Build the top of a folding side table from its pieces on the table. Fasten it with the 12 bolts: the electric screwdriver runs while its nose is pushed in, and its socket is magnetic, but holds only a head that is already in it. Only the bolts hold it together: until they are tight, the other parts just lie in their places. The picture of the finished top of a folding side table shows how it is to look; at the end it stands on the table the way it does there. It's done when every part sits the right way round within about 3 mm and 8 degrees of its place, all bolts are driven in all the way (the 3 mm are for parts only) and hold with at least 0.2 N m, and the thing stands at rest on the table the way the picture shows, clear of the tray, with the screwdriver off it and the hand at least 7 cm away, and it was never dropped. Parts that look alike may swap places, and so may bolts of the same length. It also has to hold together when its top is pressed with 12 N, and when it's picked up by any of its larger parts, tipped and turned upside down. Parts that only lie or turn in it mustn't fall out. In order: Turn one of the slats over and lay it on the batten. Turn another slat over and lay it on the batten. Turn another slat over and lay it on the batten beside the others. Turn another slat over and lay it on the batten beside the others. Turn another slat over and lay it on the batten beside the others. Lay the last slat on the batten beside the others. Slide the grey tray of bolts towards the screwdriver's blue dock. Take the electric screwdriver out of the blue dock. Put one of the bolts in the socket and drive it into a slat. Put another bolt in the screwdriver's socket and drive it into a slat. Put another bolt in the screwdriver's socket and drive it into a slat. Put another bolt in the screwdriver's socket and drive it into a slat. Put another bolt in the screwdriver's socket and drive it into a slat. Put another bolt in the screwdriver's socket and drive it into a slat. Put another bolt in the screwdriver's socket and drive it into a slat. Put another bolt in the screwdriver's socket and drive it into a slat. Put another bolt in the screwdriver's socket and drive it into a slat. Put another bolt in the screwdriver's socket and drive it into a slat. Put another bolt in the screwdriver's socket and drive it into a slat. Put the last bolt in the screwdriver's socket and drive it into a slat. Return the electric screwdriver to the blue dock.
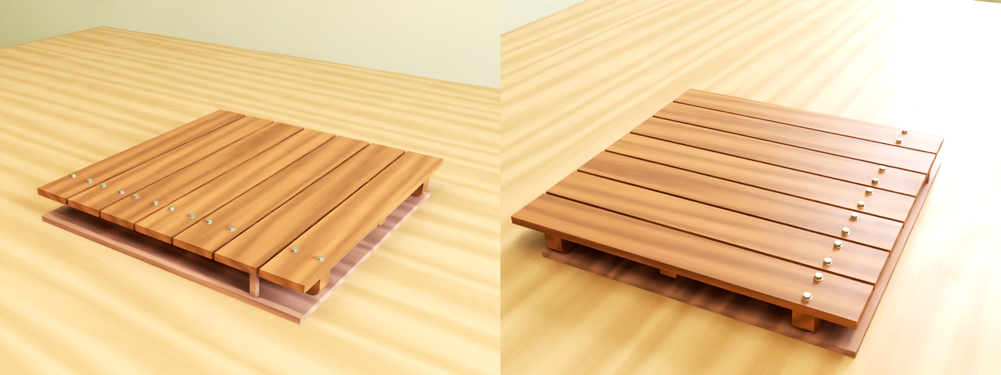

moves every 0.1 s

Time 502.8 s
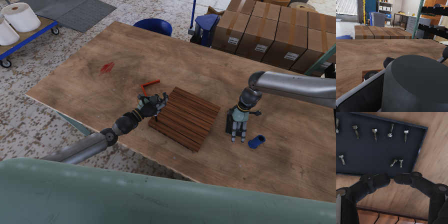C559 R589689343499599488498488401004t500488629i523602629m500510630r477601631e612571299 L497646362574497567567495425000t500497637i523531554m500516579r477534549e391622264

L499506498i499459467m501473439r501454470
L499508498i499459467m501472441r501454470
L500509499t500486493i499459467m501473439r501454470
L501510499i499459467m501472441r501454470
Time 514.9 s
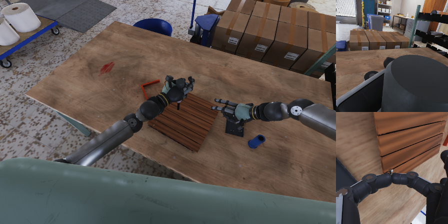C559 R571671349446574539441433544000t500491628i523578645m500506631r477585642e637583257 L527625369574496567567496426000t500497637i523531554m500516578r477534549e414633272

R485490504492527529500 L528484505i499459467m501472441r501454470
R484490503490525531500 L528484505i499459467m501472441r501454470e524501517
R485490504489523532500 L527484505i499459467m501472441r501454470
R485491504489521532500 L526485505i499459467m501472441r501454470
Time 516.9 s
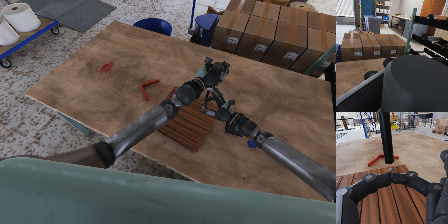C559 R547658362428503569569500572000t500491628i523578645m500505631r477585642e620613248 L559612375574496567567496425000t500497637i523531554m500516578r477534549e443632286

Li499459467m501472441r501454470
Li499459467m501472441r501454470
Li499459467m501472441r501454470
Li499459467m501472441r501454470
Li499459467m501472441r501454470
Li499459467m501472441r501454470
Li499459467m501472441r501454470
Li499459467m501472441r501454470
Li499459467m501472441r501454470
Li499459467m501472441r501454470
Li499459467m501472441r501454470
Li499459467m501472441r501454470
Li499459467m501472441r501454470
L499501499i499459467m501472441r501454470
L498504498500501500500i499459467m501472441r501454470
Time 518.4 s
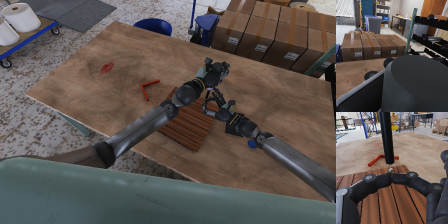C559 R547658362428503569569500572000t500491628i523578645m500505631r477585642e620613248 L559613376574496567567496426000t500497637i523531554m500516578r477534549e443632286

L498505498i499459467m501472441r501454470
L499505499500501501500i499459467m501472441r501454470
L500503499i499459467m501472441r501454470
L499503499i499459467m501472441r501454470
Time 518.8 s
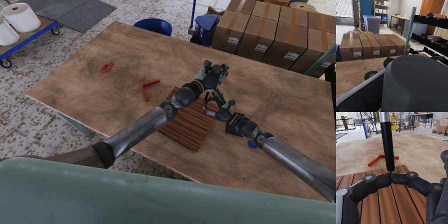C559 R547658362428504569569500572000t500491628i523578645m500505631r477585642e620613248 L559615376575496566566496425000t500497637i523531554m500516578r477534549e442633286

L499502498i499459467m501472441r501454470
R499498499 L500501497i499459467m501472441r501454470
L500499498i499459467m501472441r501454470
L500499500499500500500i499459467m501472441r501454470
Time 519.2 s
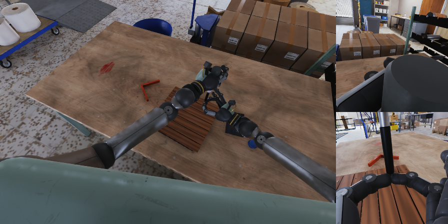C559 R547658362428504569569500572000t500491629i523578645m500505630r477585642e620613248 L560616375575496566565497424000t500497637i523531554m500516578r477534549e442633285

L498499502i499459467m501472441r501454470
L496498502i499459467m501472441r501454470
L496498500i499459467m501472441r501454470
Rt500504498 L498498498i499459467m501472441r501454470
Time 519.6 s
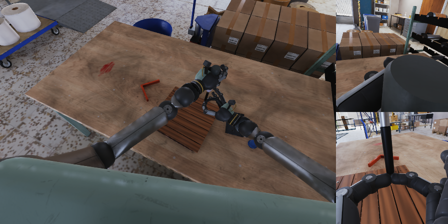C559 R547658362428503569569500573000t500491629i523578645m500505630r477585642e620613248 L559616376575497566566495425000t500497637i523531554m500516578r477534549e442633286

L500498497i499459467m501472441r501454470
L501499497i499459467m501472441r501454470
L501500499i499459467m501472441r501454470
L500501500i499459467m501472441r501454470
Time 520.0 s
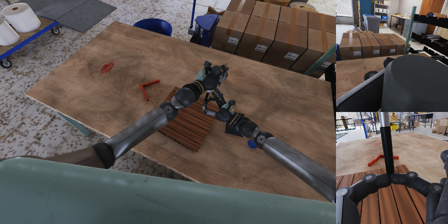C559 R547658362428504569569500572000t500491629i523578645m500505630r477585642e620613248 L560616375575497566565496425000t500497637i523531554m500516578r477534549e443633286

Li499459467m501472441r501454470
Li499459467m501472441r501454470
L498499499i499459467m501472441r501454470
Li499459467m501472441r501454470
Li499459467m501472441r501454470
Li499459467m501472441r501454470
Li499459467m501472441r501454470
Li499459467m501472441r501454470
Li499459467m501472441r501454470
Li499459467m501472441r501454470
Li499459467m501472441r501454470
Li499459467m501472441r501454470
Li499459467m501472441r501454470
Li499459467m501472441r501454470
Li499459467m501472441r501454470
Rm500495497 Li499459467m501472441r501454470
Li499459467m501472441r501454470
Li499459467m501472441r501454470
Li499459467m501472441r501454470
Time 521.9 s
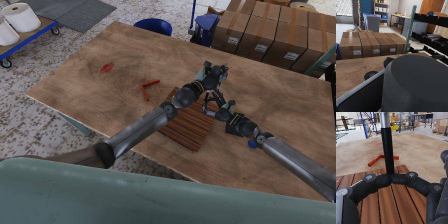C559 R547658362428503569569500572000t500491629i523578645m500505631r477585642e620613248 L560617376575497566565496425000t500497637i523531554m500516578r477534549e443633286

Li499459467m501472441r501454470
Li499459467m501472441r501454470
L499499499i499459467m501472441r501454470
Li499459467m501472441r501454470
Rt500503498m500496498 Li499459467m501472441r501454470
Rt500501499m500499499 Li499459467m501472441r501454470
Rt500499500m500501500 Li499459467m501472441r501454470
Li499459467m501472441r501454470
R499499499t500498500m500501500 Li499459467m501472441r501454470
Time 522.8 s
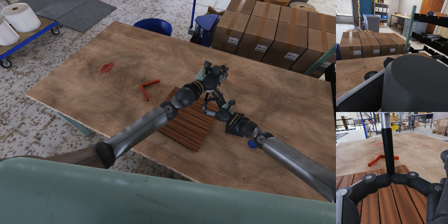C559 R547658362428503569569500572000t500490629i523578645m500506631r477585642e620613248 L560617376575497566565496424000t500497637i523531554m500516578r477534549e443633286

Rt500498500m500502500 Li499459467m501472441r501454470
Rt500495500m500504500 Li499459467m501472441r501454470
Rt500491500i500509495m500508500r500506496 Li499459467m501472441r501454470
Rt500490501i500517491r500509494 Li499459467m501472441r501454470
Rt500493500i500515491r500510493 Li499459467m501472441r501454470
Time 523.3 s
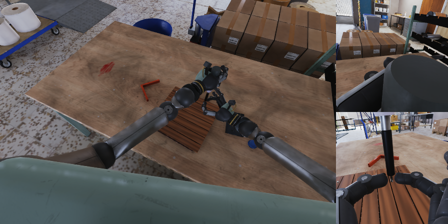C559 R547657362428503569569500573011t500483629i523585641m500512631r477589640e620613248 L560617376575497566565496425000t500497637i523531554m500516578r477534549e443633286

R499500499500500500500t500499500i500513492r500509493 Li499459467m501472441r501454470
Rt500502500i500510492r500508494 Li499459467m501472441r501454470
R500499498i500508494r500507494 L499497499i499459467m501472441r501454470
R503499495i500504496 L498492499i499459467m501472441r501454470
